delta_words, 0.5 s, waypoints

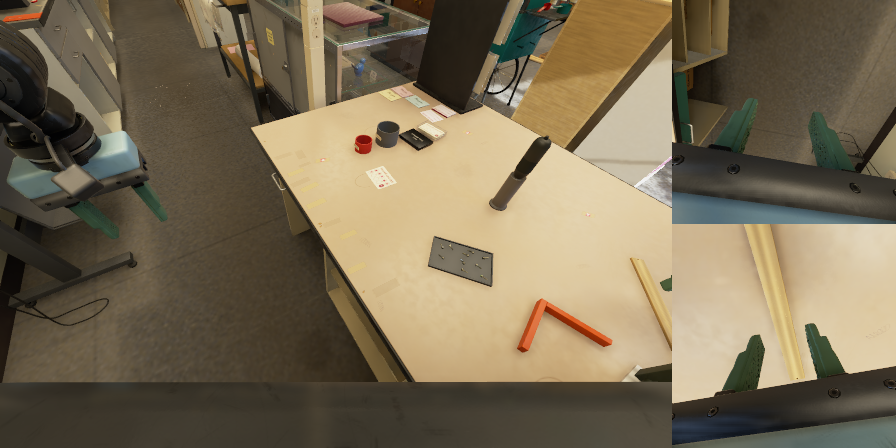R 718 501 224, 0 100 0, -96 0 29, 45. L -298 300 241, 0 100 0, -87 0 -49, 56. Base. Head 0 52. Camera 570, 0 79 62, 100 0 0

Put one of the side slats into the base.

R right 2 down 54 near 13 tipaway 0 close 8 L right 0 open 1 B500500500
